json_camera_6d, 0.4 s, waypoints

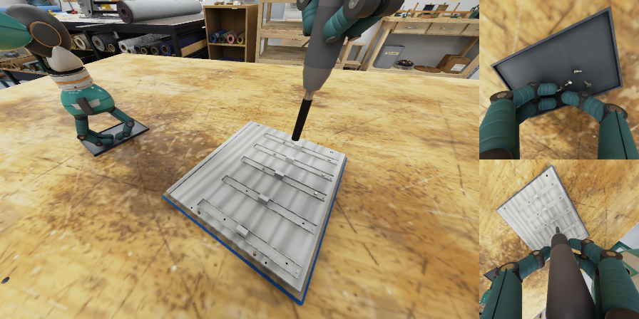R 81 -128 144, 1 74 67, 43 60 -67, 21, tips 0 -18 143, 12 21 146, -12 18 146. L -340 -52 440, 0 70 71, 89 -32 32, 5, tips 0 12 129, 12 -11 130, -12 -11 130. Base. Head 15 45. Camera 277, 0 -71 -71
{"right": {"position": [0.081, -0.128, 0.144], "rotation": [0.901, -0.298, 0.315, 0.433, 0.600, -0.672], "gripper": 0.021, "thumb": [0.000, -0.018, 0.143], "index": [0.012, 0.021, 0.146], "middle": [-0.012, 0.018, 0.146]}, "left": {"position": [-0.340, -0.052, 0.440], "rotation": [-0.452, -0.634, 0.627, 0.892, -0.321, 0.318], "gripper": 0.005, "thumb": [0.000, 0.012, 0.129], "index": [0.012, -0.011, 0.130], "middle": [-0.012, -0.011, 0.130]}, "base": [0.000, 0.000, 0.000], "head": [0.263, 0.786]}

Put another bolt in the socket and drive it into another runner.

{"right": {"position": [0.026, -0.162, 0.143], "rotation": [0.772, -0.440, 0.459, 0.635, 0.507, -0.583], "gripper": 0.006, "thumb": [0.000, 0.004, 0.132], "index": [0.012, -0.003, 0.136], "middle": [-0.012, 0.004, 0.140]}, "left": {"position": [-0.340, -0.052, 0.440], "rotation": [-0.452, -0.634, 0.628, 0.892, -0.322, 0.317], "gripper": 0.006, "thumb": [0.000, 0.012, 0.129], "index": [0.012, -0.011, 0.130], "middle": [-0.012, -0.012, 0.131]}, "base": [0.000, 0.000, 0.000], "head": [0.261, 0.785]}
